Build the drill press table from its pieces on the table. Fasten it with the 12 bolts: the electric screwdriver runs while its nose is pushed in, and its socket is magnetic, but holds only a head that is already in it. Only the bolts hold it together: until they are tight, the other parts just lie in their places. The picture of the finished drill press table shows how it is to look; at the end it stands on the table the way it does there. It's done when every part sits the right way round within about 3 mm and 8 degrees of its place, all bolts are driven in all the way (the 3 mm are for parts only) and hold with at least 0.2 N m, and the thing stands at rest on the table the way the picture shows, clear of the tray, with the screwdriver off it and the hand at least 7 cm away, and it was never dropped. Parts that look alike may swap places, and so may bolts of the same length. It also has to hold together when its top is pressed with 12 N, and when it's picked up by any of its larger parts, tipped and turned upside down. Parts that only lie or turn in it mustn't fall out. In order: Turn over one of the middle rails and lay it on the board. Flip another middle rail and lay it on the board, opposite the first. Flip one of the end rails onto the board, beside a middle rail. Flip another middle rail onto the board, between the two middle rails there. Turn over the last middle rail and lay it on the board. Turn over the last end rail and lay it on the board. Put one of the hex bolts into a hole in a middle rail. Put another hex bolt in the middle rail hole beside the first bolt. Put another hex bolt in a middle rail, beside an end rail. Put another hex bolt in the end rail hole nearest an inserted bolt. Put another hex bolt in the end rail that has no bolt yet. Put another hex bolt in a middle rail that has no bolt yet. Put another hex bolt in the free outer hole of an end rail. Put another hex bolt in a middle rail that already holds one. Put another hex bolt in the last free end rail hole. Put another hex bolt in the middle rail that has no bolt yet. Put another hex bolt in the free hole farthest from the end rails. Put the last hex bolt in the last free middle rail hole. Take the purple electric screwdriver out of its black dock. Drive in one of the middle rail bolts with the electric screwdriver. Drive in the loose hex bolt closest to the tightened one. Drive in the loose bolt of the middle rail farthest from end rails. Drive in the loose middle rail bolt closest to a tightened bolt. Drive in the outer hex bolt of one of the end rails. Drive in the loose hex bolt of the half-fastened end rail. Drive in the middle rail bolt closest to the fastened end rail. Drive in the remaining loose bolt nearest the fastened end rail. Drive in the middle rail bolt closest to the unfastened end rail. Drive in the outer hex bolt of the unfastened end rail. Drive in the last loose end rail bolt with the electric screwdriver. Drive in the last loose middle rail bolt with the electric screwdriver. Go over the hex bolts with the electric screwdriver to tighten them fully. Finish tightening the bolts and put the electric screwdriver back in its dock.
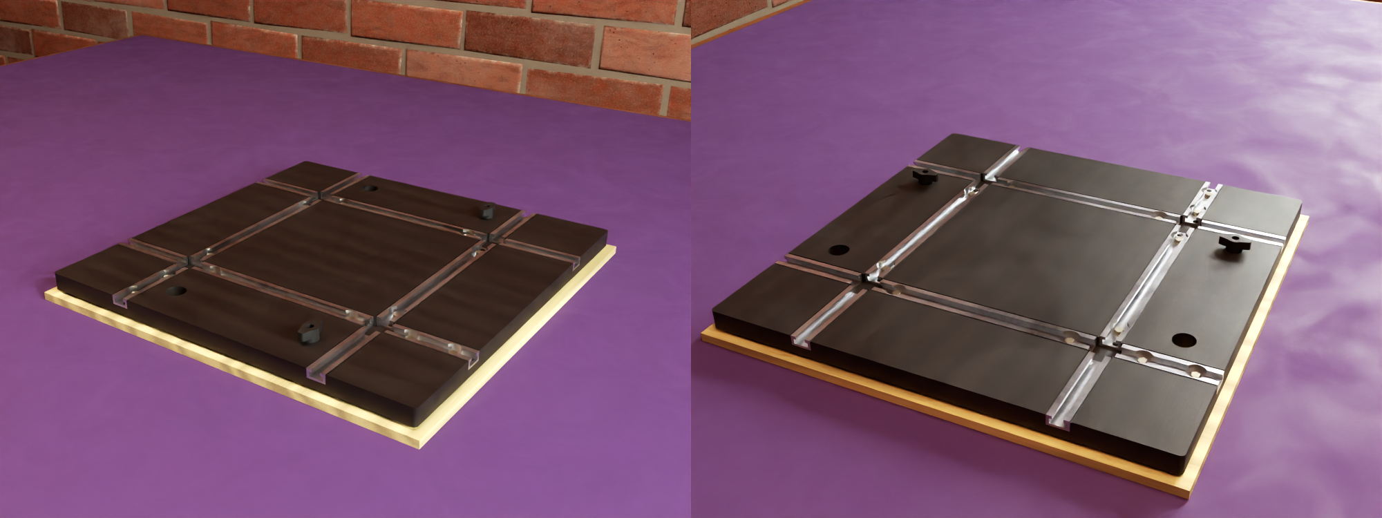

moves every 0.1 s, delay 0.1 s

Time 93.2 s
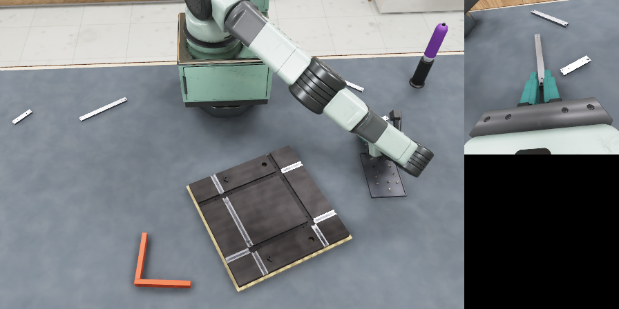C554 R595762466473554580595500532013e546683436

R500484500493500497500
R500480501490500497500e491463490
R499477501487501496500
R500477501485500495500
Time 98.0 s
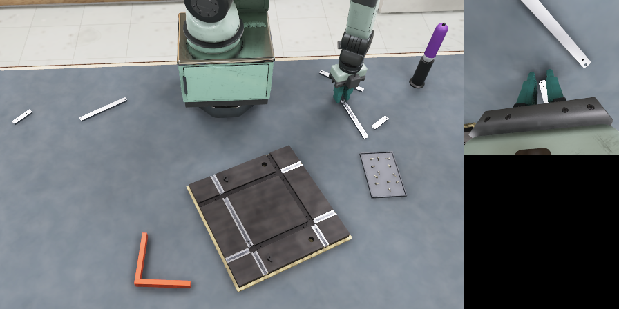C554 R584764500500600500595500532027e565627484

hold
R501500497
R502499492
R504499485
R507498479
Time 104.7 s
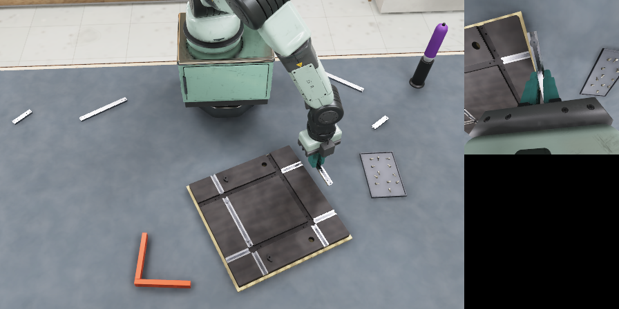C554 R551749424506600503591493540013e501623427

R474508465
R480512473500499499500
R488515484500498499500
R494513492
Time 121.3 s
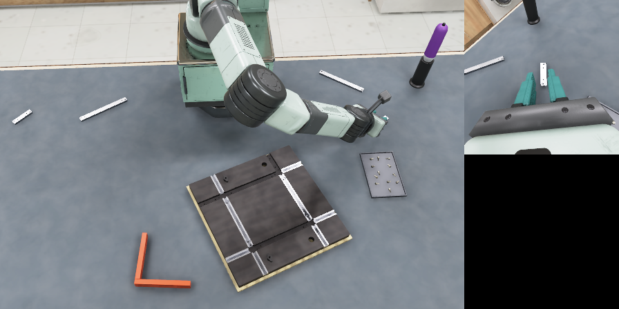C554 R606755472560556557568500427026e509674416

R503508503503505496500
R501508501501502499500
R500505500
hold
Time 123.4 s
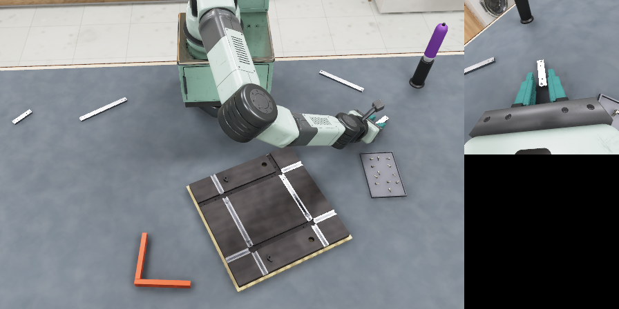C554 R607762473565553555565500424026e507685416

R500500500500500500497
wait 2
R500500500500500500497
R500500500500500500497
hold
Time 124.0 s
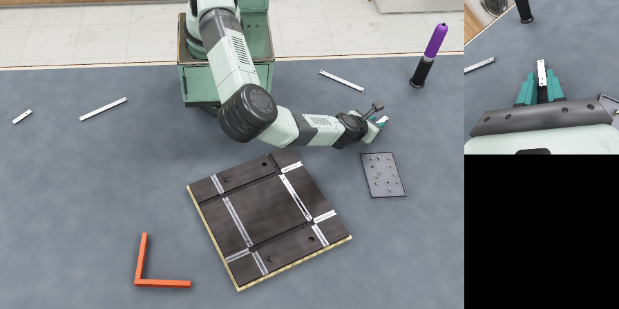C554 R607762473564553555565500424020e507685416

R500500500500500500497
hold
R500500500500500500497
hold
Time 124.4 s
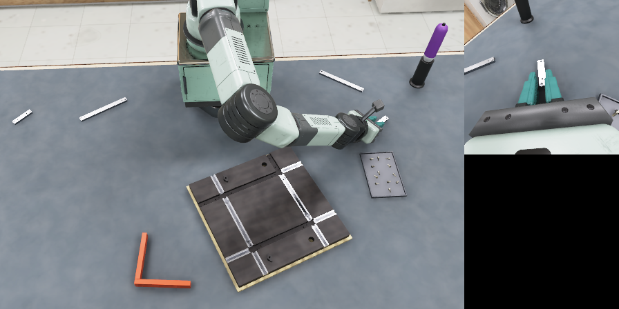C554 R607762473564553555565500424014e507685416

R500500500500500500497
hold
R500500500500500500497
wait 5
R500499500
R501497500499500501500
R501493500497500503500
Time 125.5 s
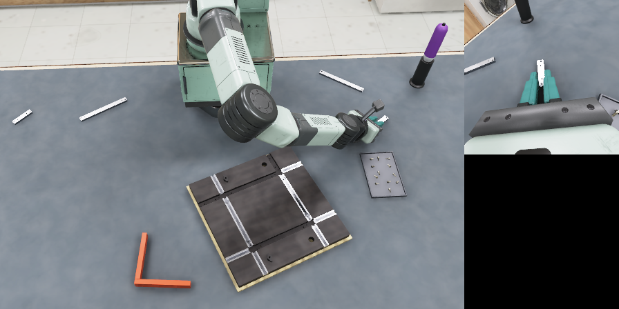C554 R607761473564554555565500424013e507683416

R500488501495500505500
R500484501493500508500
R500483500492500511500
R499483499490500513500
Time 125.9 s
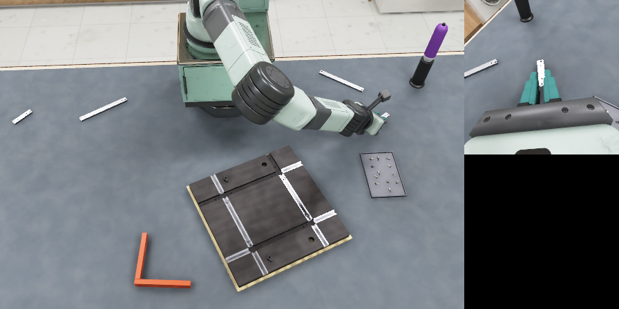C554 R607755473557566549565500424013e518662419

R498485498488500514500
R498486497488500514500
R497488496488500514500
R496488495488500514500
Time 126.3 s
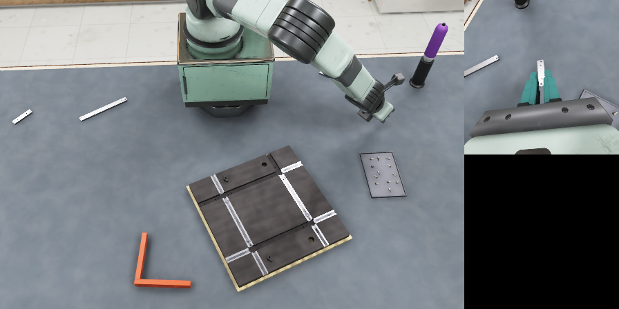C554 R606749472541584535565500424013e535635436

R495489494488500514500
R494491493488500514500
R494491493488500514500e524475551
R493492493488499515500
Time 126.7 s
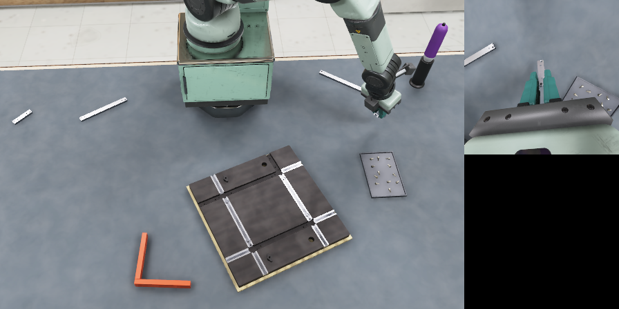C554 R604744469523596519564500424013e547619458

R492495491488500515500
R492496491487500515500
R492498491487499514500
R492500491488500514500
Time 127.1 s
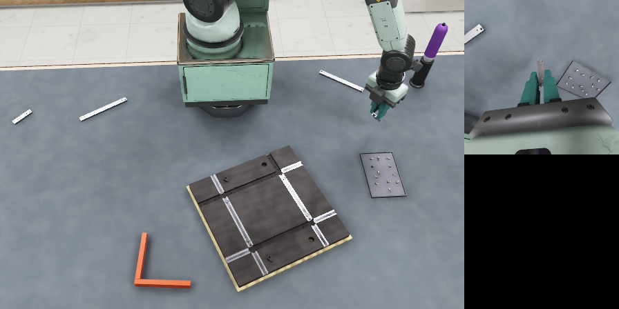C554 R600742465502600501565500424013e555616477

R492501491488500515500
R493502492487500515500
R493504493487500515500
R493506493488500514500
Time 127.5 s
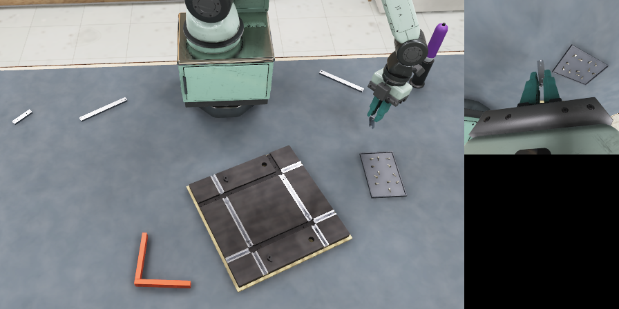C554 R597742462482597485564500423013e561620488

R493507493488500514500
R494509494488499515500
R496512496488499514500
R497516497488500514500
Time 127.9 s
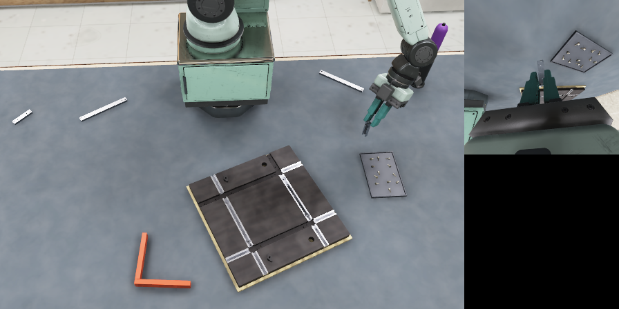C554 R595747459460585466565500424013e570634501

R497519498488500514500
R499521500489500512500
R508519506495500505500
R515516512502500498500
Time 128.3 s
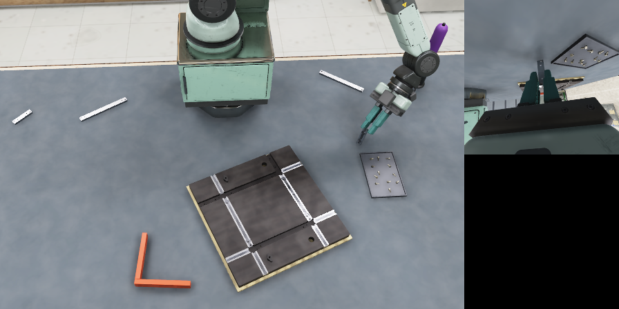C554 R596755460447572455565500424014e576651507

R514514512508500491500
R510512509511500487500
R507510507512500485500
R506510506513500485500e493476476
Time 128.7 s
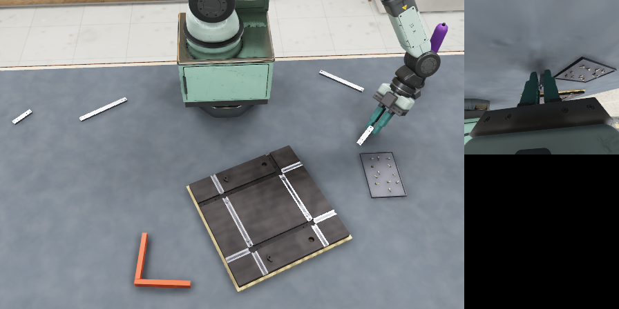C554 R601760464460585466565500424014e575647503

R505510504513500485500
R503509503513500485500
R502507503513500486500
R502504502512500486500
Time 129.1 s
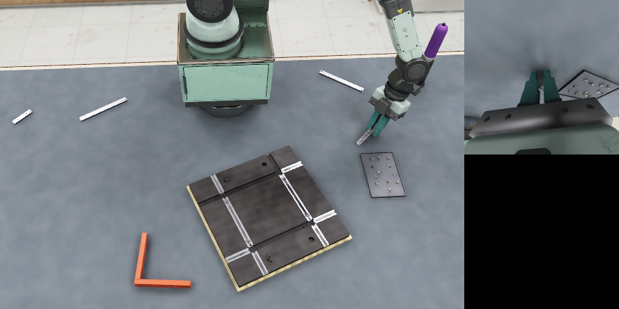C554 R602764466480596483565500424014e571639491

R502503501511500487500
R501502500509500489500
R500502500507500492500
R500502500506500494500
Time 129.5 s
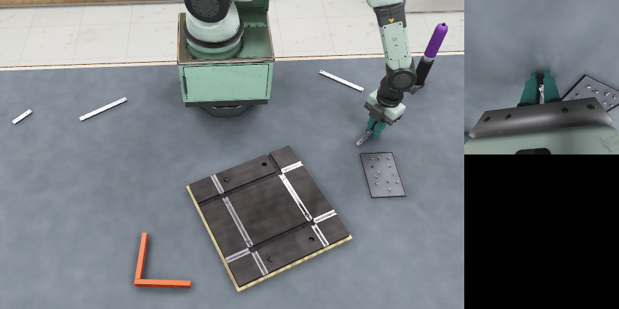C554 R603765466496600496565500424014e567635480

R500501500504500496500
R500501500502500497514
hold
hold
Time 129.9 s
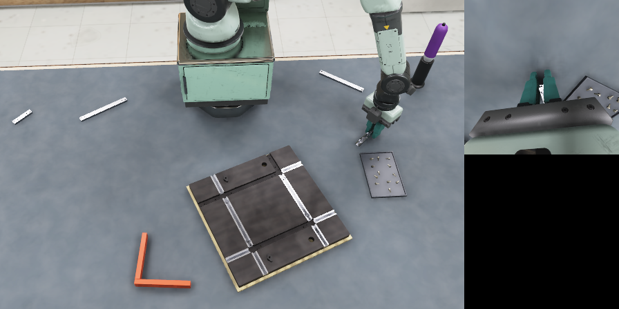C554 R603765466500600500565500424019e565634476

hold
R499499499
R497498496
R493497493
R489495490
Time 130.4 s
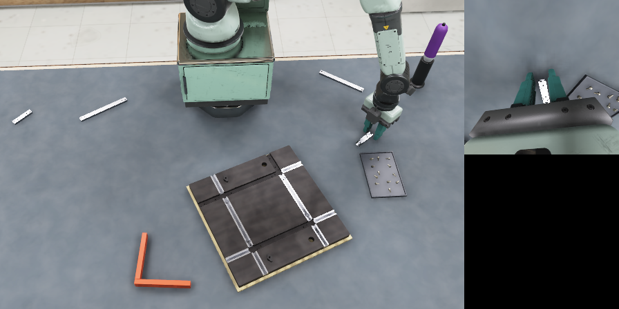C554 R602765466500600500565500424028e565634475

R487494489
R488496491
R493497494
R497499497
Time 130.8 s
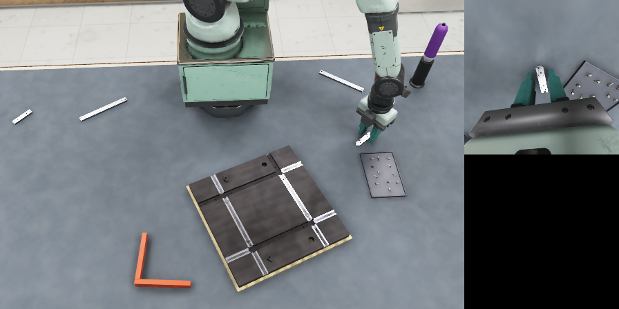C554 R597763461500600500565500424028e562631471

R499500499
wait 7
R500500500500500500503
R499501499
R498502499
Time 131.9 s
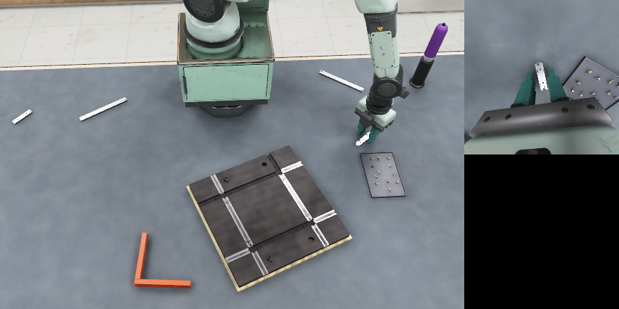C554 R596763461500600500565500424028e562631471

R498504499
R498504499500500500495
R499503499
hold
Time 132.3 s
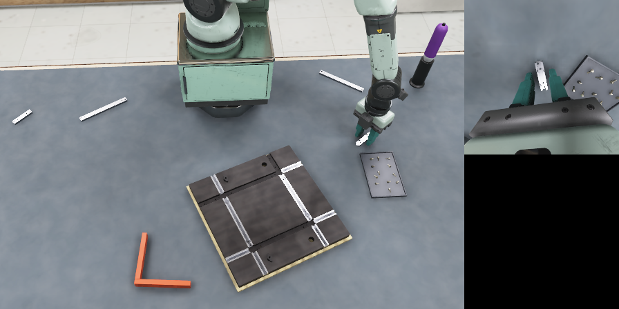C554 R595764460500600500565500424030e562632471

R500501500
R500500500500500500474
hold
hold
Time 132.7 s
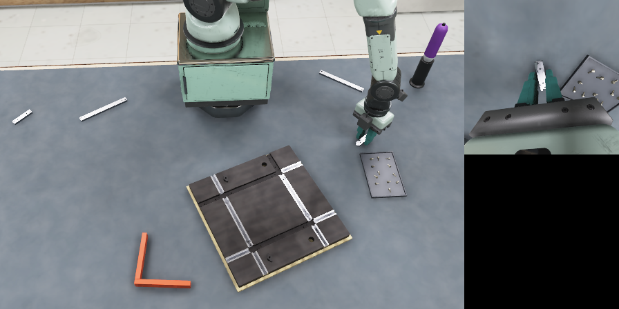C554 R595764460500600500565500424013e562632471

hold
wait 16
R500498500
R500493500
R496486499
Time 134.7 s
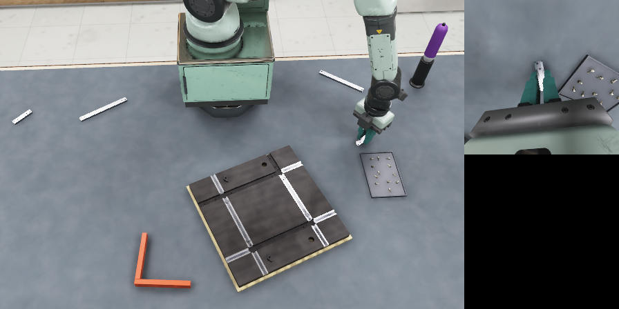C554 R595763460500600500565500424013e562631471

R489479496500501500500
R479477490499503499500
R466481483499504499500
R457486479499503500500
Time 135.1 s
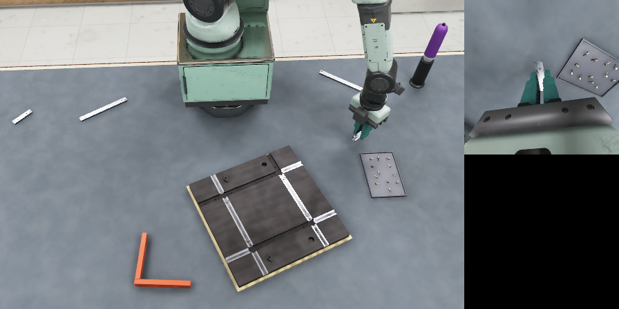C554 R586754456502600499562498422013e555621469

R454490477499503500500
R452492476499503500500
R451494477500503500500
R451495477499503499500
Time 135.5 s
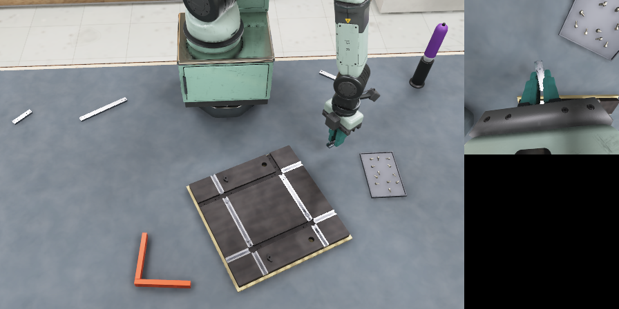C554 R565750446502600498559497419013e544614461

R451495476499503499500
R451496476499503500500
R451497476499503500500
R451498476499503500500
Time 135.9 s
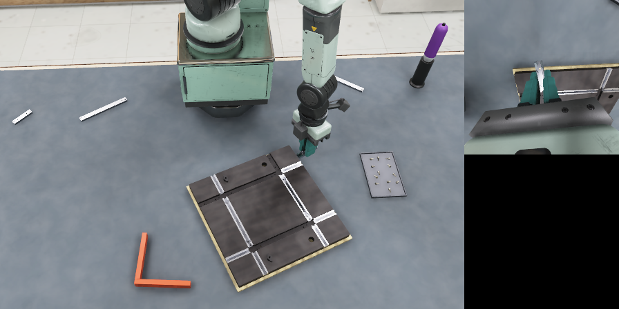C554 R544749435503600496555495417013e530610451

R451499475499502500500
R453500476499502500500
R452500476499503500500
R454499477499503500500
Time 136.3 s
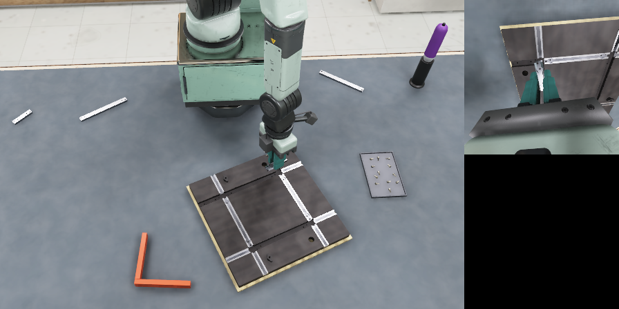C554 R523748425503600495552494415013e513610441

R453500477499503499500
R453501476499503499500
R452502476499503500500
R452503478499503500500
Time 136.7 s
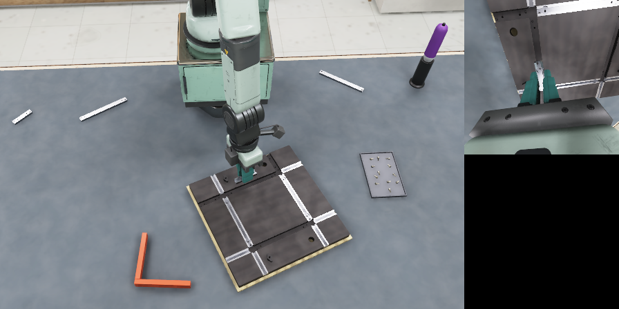C554 R501749414504600493548492412013e493610435

R456505479498504500500
R464510481498503500500
R475516486499503500500
R486517493
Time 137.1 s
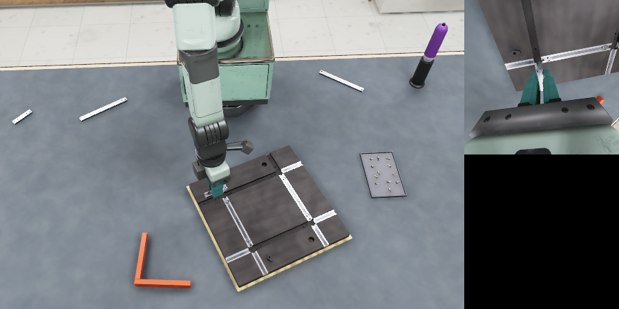C554 R486753406504600491543490410013e479616431

R493514497499501500500
R498509499
hold
hold
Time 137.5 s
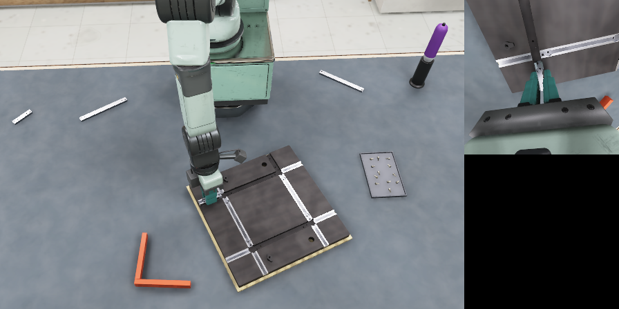C554 R484757406504599490543489410013e479619429

hold
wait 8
R500501500
R499502500
R499503500500499499500
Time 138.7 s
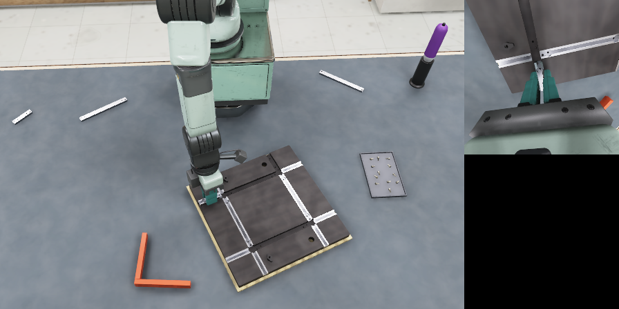C554 R484758406504599490543489410013e479620428

R499503500
R500503500500500500500
hold
R500502500
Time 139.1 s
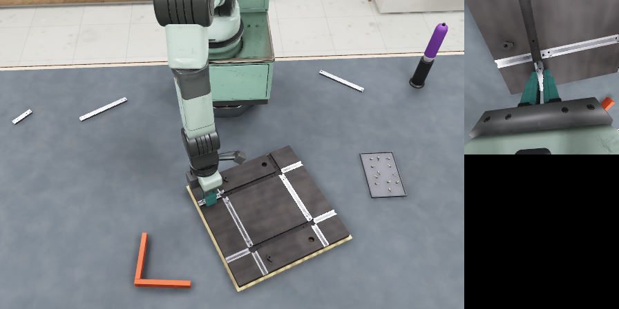C554 R484759406505599490543489410013e478621428

hold
R500501501
R500500501501500500500
R500501501503500501500
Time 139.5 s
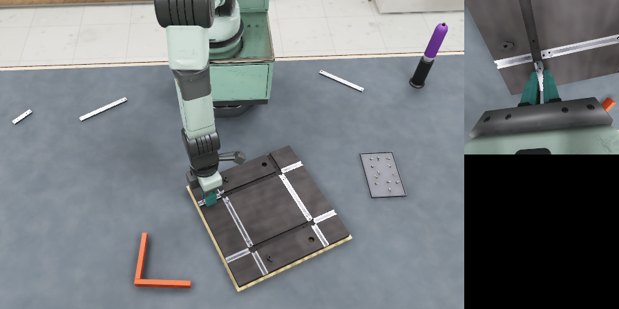C554 R484759406505599491543489410013e478621428

R500501500504500502500
R500501500505500503500
R500501500505500503500
R500500499504500502500
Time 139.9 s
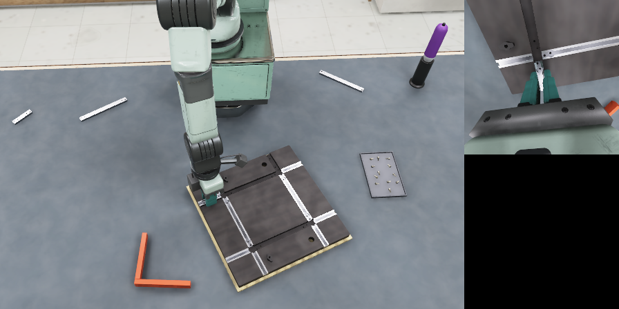C554 R484760406501600498543498410013e479622427

hold
R500500500
hold
hold
R500500500500500500515
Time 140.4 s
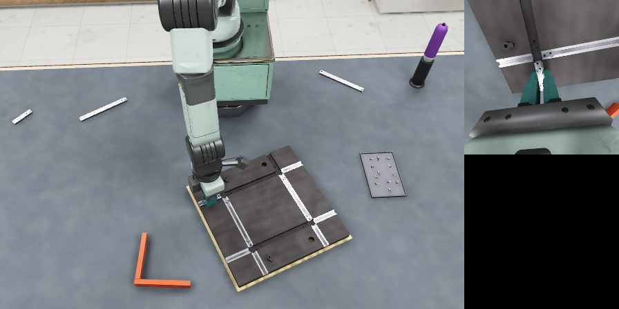C554 R484760406500600500543500410013e479622427

R500500500500500500506
hold
hold
hold
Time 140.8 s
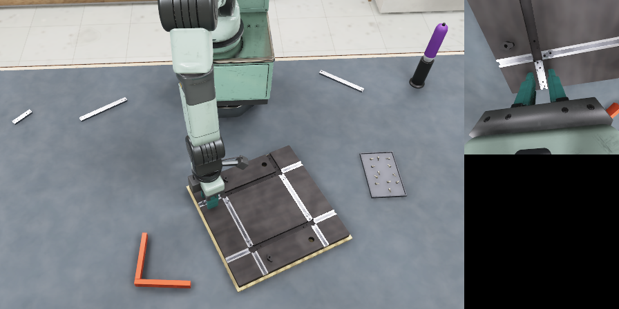C554 R484760406500600500543500410019e479622427

hold
hold
R500497500
R500495500500500500489
hold
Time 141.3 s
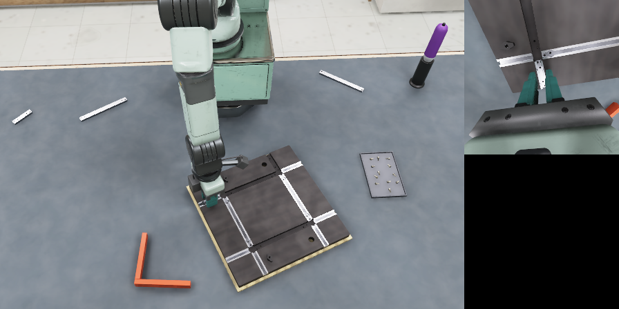C554 R484759406500600500543499410019e479621427

R500499499
hold
hold
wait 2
R500502500
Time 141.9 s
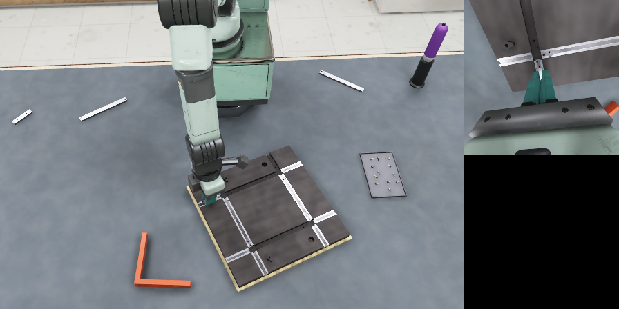C554 R484758406500600500543500410005e479621427

R500504500
R500505500
R500504500
hold
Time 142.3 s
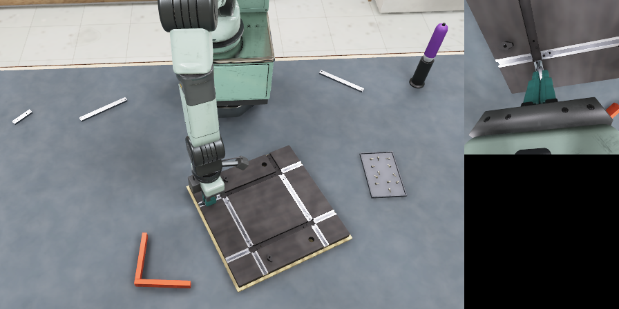C554 R484760406500600500543500410005e479622427

R500502500
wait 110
R500497501
R499492502500500499520
R494486505502499496500
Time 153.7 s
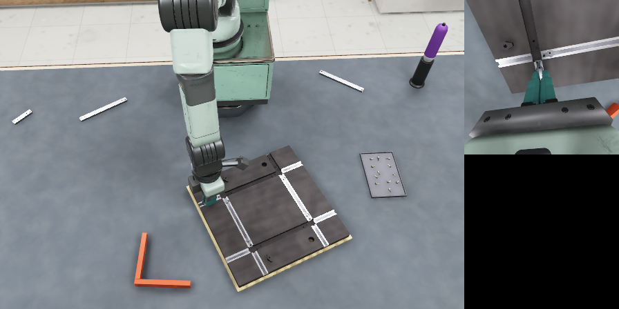C554 R484759406500600500543500410005e478621428

R487483510503499493500
R475485520505499490500
R464490529506498489500
R459494532506498488500
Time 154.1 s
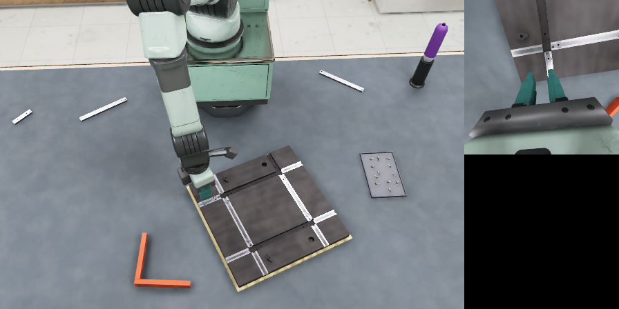C554 R475753412512599506544500410025e453618437

R459496532506498489500
R458497532506499490500e438511541
R458497531505499490500
R459497531505499490500
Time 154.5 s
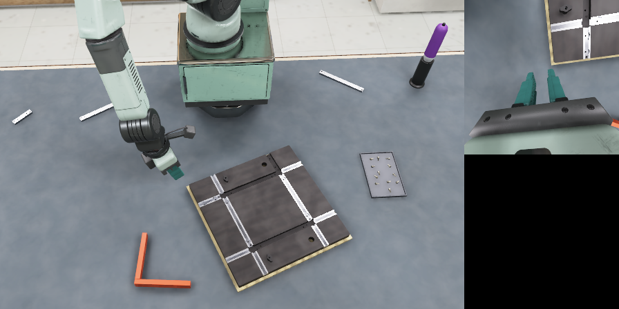C554 R457751427527595514547500412025e426622454

R460498532505498491500
R459499533505498491500
R459499534506499491500
R459499534506499491500
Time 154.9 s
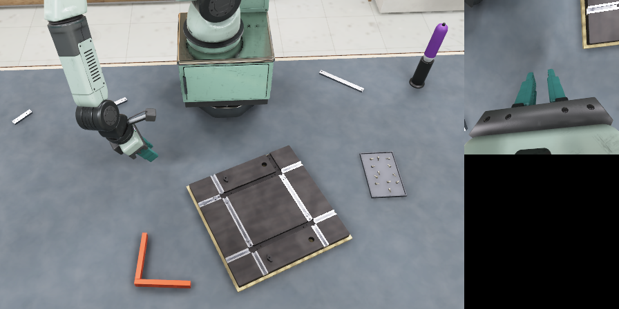C554 R441750439539590521549499413025e415626467

R460500533505498492500
R459500532505498492500e482518525
R457501532506499491500
R459501532506499491500
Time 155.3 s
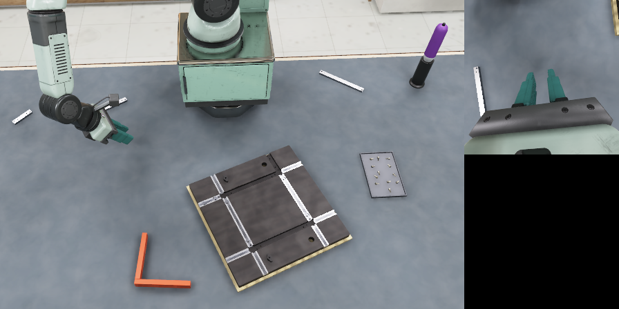C554 R421749455551581530551499414025e404636482

R461501532506498491500
R459503533506498491500
R458506533507498490500e487536510
R460507530507498490500
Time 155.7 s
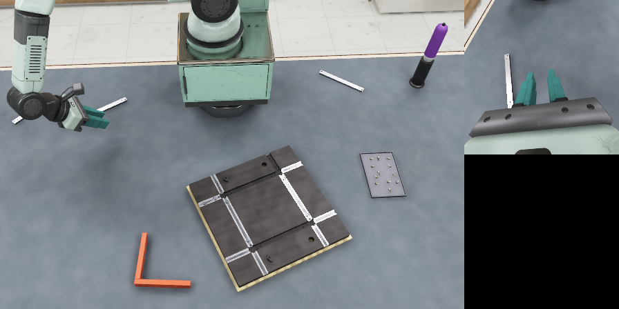C554 R403750470562570537552499415025e398648488

R462509528507498490500
R472512519506498491500
R483514513506498493500
R492513506504498496500
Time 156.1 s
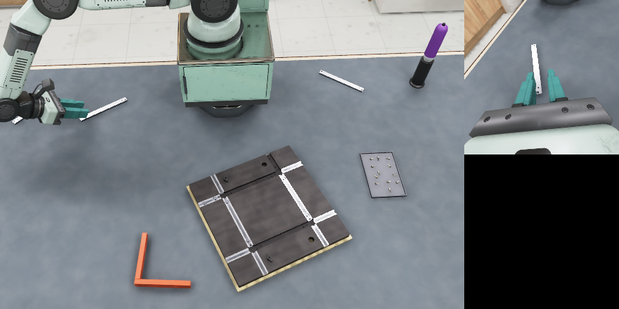C554 R388754480570556544554499416025e396667487

R497511502
R500507499
R500502499
hold
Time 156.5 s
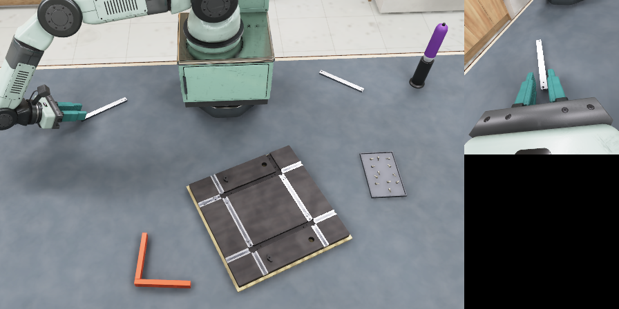C554 R387758481571553547555500417025e396671485

hold
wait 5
R500501500
R500502500
R500504500
